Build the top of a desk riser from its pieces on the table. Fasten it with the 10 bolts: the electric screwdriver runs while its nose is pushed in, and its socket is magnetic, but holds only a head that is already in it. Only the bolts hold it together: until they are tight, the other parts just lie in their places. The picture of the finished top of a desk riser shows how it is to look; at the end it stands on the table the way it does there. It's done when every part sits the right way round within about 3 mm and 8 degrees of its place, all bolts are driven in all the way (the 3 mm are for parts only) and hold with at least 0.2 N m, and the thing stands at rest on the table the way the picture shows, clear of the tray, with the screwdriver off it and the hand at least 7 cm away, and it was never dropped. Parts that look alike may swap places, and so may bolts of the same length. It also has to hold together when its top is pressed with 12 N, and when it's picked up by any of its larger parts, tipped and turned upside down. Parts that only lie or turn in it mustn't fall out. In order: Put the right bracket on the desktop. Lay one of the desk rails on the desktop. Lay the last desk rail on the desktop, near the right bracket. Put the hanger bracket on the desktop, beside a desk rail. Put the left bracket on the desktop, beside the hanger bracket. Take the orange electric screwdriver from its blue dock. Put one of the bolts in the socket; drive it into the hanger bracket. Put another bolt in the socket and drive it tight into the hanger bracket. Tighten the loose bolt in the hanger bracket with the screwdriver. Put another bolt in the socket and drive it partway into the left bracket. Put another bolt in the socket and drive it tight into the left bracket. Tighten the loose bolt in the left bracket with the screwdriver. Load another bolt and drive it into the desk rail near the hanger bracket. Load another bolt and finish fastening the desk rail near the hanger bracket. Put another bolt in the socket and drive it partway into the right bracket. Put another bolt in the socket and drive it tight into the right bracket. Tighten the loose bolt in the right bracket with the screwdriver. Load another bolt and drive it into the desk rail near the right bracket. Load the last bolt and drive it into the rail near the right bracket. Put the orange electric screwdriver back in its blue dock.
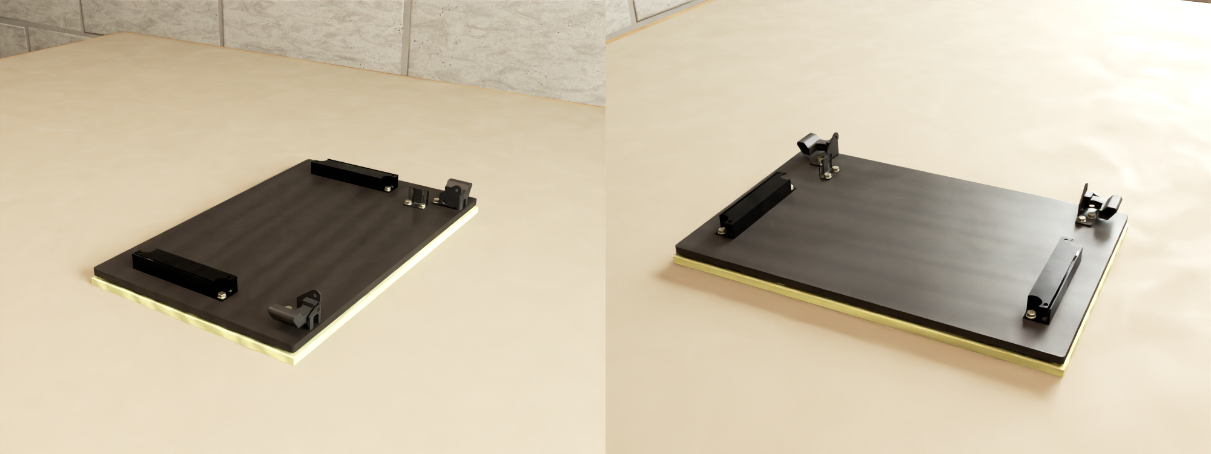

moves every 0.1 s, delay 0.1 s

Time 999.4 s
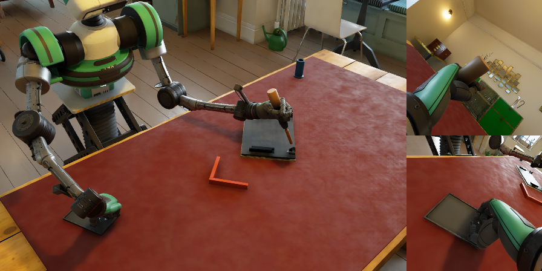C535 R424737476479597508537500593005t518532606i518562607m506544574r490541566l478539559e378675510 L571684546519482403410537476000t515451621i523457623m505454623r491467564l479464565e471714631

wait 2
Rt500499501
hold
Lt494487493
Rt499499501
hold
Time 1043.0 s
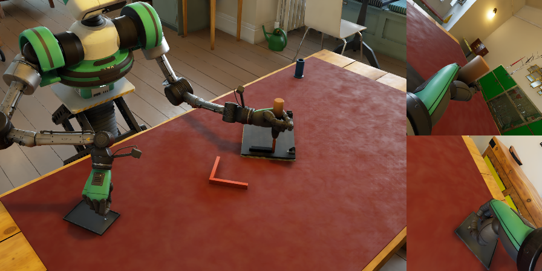C535 R431728477500600501486501401000t517541606i519550608m506545564r490543557l478541552e349676510 L576695545555501416416500445000t515451621i523457623m505454623r491467564l479464565e478712635

hold
hold
hold
hold
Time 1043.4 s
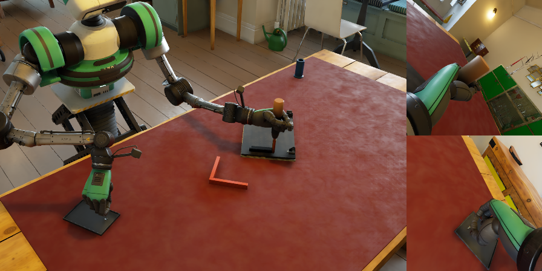C535 R431728477500600501486501401000t517541606i519550608m506545564r490543557l478541552e349676510 L576695545555501416416500445000t515451621i523457623m505454623r491467564l479464565e478712635

hold
L501503500
hold
hold
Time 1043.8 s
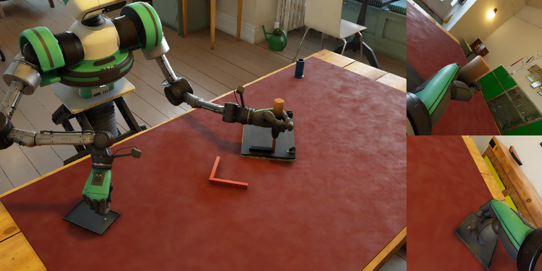C535 R431728477500600501486501401000t517541606i519550608m506545564r490543557l478541552e349676510 L576695545555501416416500445000t515451621i523457623m505454623r491467564l479464565e478712635

hold
L500504500
hold
hold
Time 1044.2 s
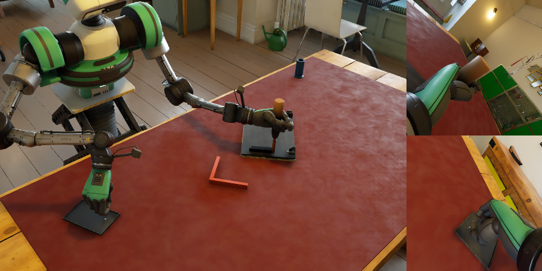C535 R431728477500600501486501401000t517541606i519550608m506545564r490543557l478541552e349676510 L576695545555501416416500445000t515451621i523457623m505454623r491467564l479464565e478712635

hold
hold
hold
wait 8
L500501501
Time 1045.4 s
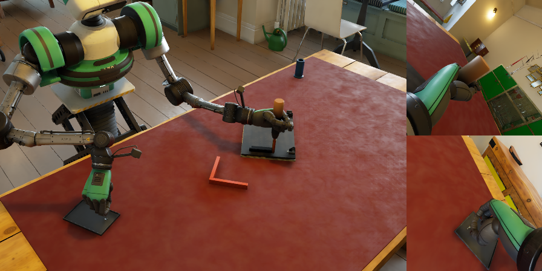C535 R431728477500600501486501401000t517541606i519550608m506545564r490543557l478541552e349676510 L576695545555502416416500445000t515451621i523457623m505454623r491467564l479464565e478712635

L500499500
L502499499500499502500
L504500496503500503500
L507502493506500506500
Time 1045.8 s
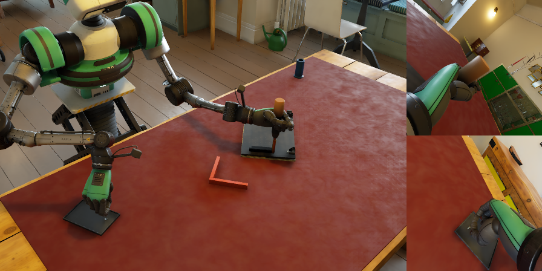C535 R431728477500600501486501401000t517541606i519550608m506545564r490543557l478541552e349676510 L577695544555503417417499445000t515451621i523457623m505454623r491467564l479464565e478712635

L510504490508500509500
L512506488510500510500e517487489
L512507487511500511500
L512508487511500511500
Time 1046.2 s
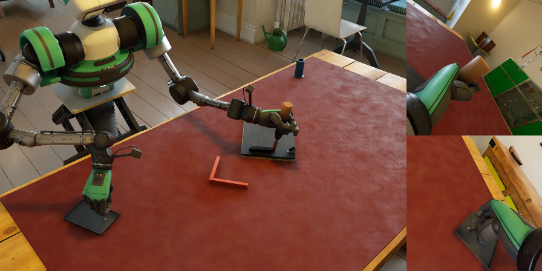C535 R431728477500600501486501401000t517541606i519550608m506545564r490543557l478541552e349676510 L581698540554519418417496445000t515451621i523457623m505454623r491467564l479464565e483709631

L513509488511500511500
L511509490510500510500
L509507492508500508500
L505501495505500505500
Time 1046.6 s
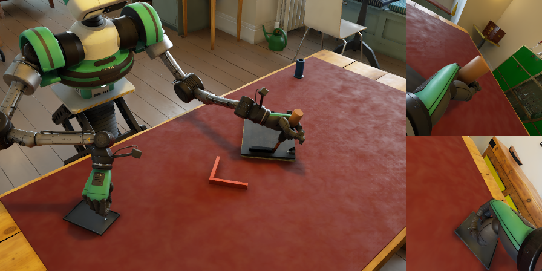C535 R431728476500600501486501401000t517541606i519550608m506545564r490543557l478541552e349676510 L586703535549538422417492444000t515451621i523457623m505454623r491467564l479464565e489702624

L501494499
L499485501
L500477501
L500475500
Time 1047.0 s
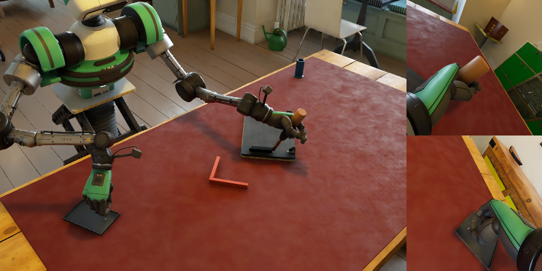C535 R431728476500600501486501401000t517541606i519550608m506545564r490543557l478541552e349676510 L587700535548541423418491444000t515451621i523457623m505454623r491467564l479464565e490699622

L499480500e505494500
L499488500
hold
hold
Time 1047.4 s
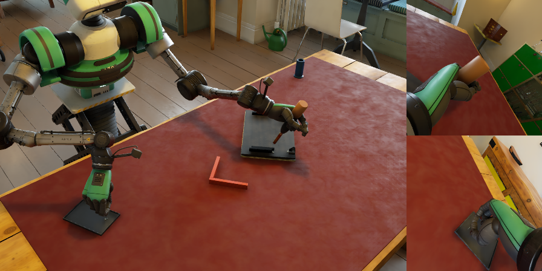C535 R431728476500600501486501401000t517541606i519550608m506545564r490543557l478541552e349675510 L587693534548541423418491444000t515451621i523457623m505454623r491467564l479464565e492697621

hold
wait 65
R500501500
R500507500
R499515501
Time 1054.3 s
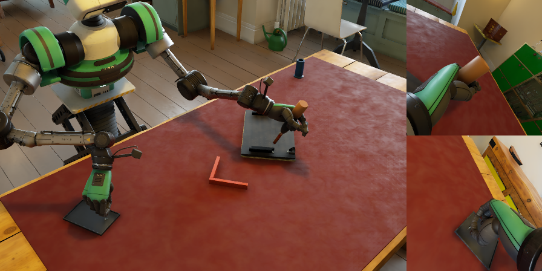C535 R431728476500600501486501401000t517541606i519550608m506545564r490543557l478541552e349676510 L587693534548541423418491444000t515451621i523457623m505454623r491467564l479464565e492697621

R499521501
R499521500e502504501
R498515500
R496508500
